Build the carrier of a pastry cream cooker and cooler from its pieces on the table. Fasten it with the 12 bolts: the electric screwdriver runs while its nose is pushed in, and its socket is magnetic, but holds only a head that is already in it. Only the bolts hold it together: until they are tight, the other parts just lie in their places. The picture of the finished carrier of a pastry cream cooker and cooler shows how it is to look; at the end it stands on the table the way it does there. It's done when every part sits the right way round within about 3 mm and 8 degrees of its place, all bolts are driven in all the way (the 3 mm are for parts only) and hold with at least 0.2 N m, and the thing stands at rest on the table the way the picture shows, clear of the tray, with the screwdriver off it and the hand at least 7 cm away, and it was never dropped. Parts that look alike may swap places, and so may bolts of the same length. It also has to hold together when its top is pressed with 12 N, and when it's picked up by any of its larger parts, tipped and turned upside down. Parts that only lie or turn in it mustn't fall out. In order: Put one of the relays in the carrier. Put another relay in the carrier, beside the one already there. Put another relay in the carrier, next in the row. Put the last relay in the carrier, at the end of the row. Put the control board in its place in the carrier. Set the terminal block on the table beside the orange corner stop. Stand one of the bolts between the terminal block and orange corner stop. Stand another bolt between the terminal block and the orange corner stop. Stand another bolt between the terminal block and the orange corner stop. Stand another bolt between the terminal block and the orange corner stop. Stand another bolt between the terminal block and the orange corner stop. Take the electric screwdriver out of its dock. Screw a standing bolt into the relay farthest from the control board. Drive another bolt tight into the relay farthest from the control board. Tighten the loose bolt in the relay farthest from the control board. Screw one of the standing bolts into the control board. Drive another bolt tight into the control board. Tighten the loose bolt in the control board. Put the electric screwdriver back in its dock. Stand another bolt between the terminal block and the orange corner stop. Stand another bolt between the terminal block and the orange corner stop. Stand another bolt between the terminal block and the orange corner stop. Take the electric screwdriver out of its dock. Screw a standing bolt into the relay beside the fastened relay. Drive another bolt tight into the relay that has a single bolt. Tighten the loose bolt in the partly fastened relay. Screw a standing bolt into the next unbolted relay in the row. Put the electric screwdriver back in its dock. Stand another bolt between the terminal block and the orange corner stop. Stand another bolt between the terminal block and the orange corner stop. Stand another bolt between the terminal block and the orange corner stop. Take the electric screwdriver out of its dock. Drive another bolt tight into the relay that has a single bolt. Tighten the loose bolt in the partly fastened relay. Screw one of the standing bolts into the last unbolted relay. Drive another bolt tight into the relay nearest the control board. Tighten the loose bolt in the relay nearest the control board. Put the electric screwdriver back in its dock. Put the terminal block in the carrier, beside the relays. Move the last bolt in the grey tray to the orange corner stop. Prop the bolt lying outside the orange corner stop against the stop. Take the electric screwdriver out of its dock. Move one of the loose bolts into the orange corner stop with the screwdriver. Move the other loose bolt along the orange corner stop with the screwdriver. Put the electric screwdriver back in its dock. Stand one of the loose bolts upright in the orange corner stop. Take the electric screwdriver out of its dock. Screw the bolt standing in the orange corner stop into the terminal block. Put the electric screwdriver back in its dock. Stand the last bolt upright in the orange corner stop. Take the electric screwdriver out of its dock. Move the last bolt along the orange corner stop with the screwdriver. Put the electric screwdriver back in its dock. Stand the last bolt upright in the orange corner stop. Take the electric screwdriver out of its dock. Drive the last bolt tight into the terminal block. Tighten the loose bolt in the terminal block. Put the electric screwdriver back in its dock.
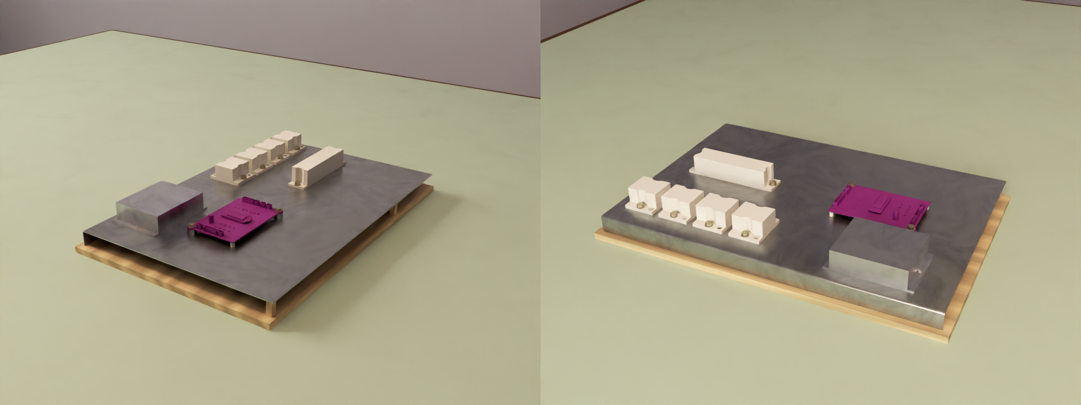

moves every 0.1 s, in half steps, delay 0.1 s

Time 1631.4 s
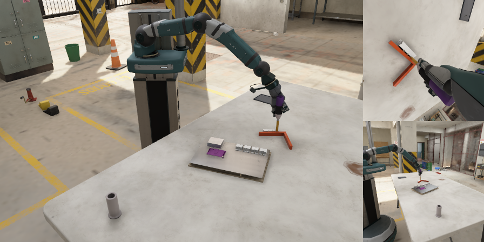C527 R618659570531550419550563559000t572592579i522554586m505543573e524565630

R498498500
hold
R498494500
R498492500
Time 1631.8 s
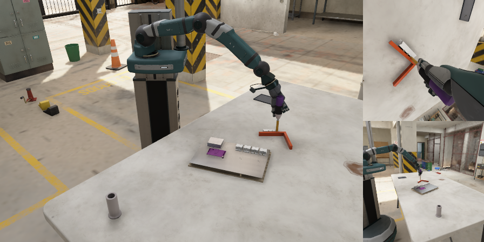C527 R617659570531550419550563559000t572592579i522554586m505543573e523565630

R500488500
R500486502
R500484506
R498484512
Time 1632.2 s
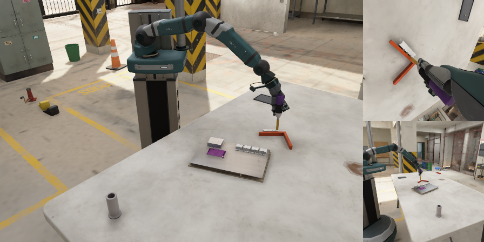C527 R617657570531550419550563559000t572592579i522554586m505543573e523564630

R489482522500498500500
R483484528
R490494520
R498504508
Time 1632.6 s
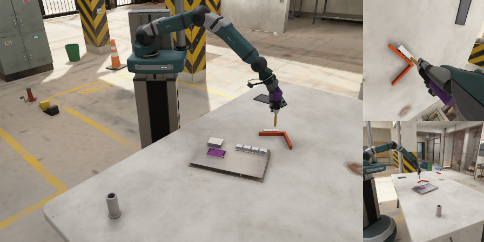C527 R615654574533549420550563559000t572592579i522554586m505543573e522558632

R500506502502500502500
hold
hold
hold
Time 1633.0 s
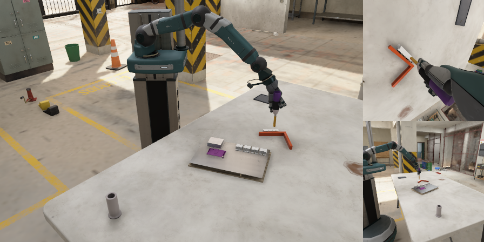C527 R615655575532550420549563559000t572592579i522554586m505543573e522558632

hold
hold
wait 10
R502502502500498502500
R504506502500496506500
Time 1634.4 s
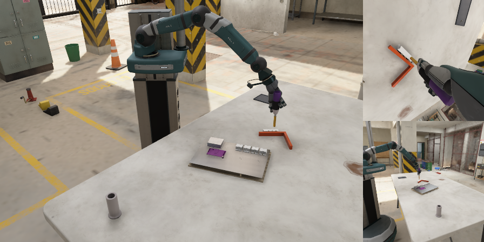C527 R615655575533550420549564560000t572592579i522554586m505543573e522558632

R502504504
R500500504
hold
hold
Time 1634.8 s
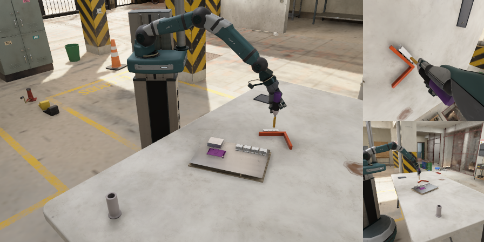C527 R616656575533551420547565560000t572592579i522554586m505543573e522559632

hold
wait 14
R502500498
R506502494
R508504492502502500500
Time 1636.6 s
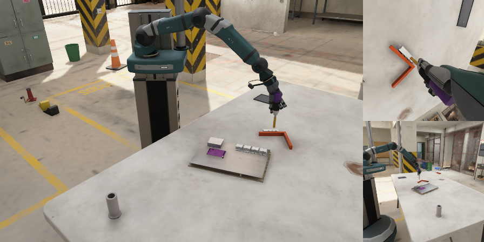C527 R616656574533551420547565560000t572592579i522554586m505543573e523560632

R508504492
R506504494
R504508496
R504506498
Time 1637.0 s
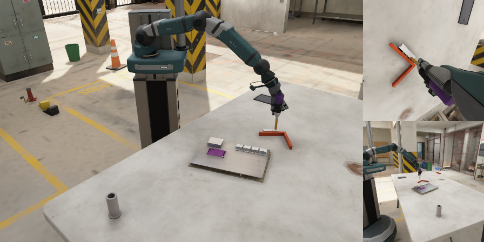C527 R617658572532551420547565560000t572592579i522554586m505543573e523563631

R502504500
R500502502
hold
R500500502
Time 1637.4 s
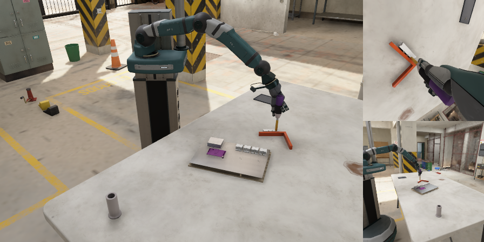C527 R618659572532551420547565560000t572592579i522554586m505543573e524565631

R500500500
hold
hold
hold
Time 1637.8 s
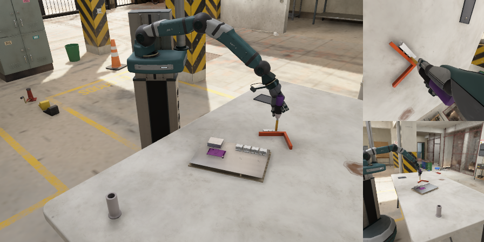C527 R618659572532551420547565560000t572592579i522554586m505543573e524565631

hold
hold
hold
hold
hold
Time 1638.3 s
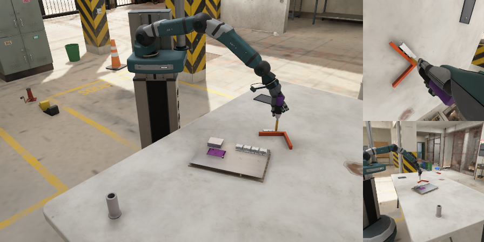C527 R618659572532551420547565560000t572592579i522554586m505543573e524565631

hold
hold
hold
hold
